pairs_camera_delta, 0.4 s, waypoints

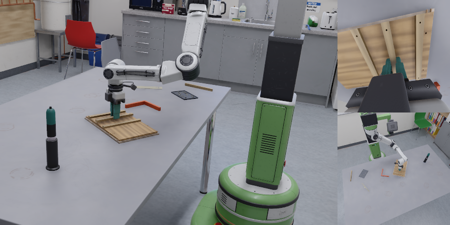R -249 13 1824, -6 94 35, -60 -32 74, 15. Base. Camera 682, 7 -94 -34

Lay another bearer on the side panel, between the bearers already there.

position x=-1 y=+2 z=+2 rotation rx=-0.7 ry=-0.5 rz=-0.2 grip=-6
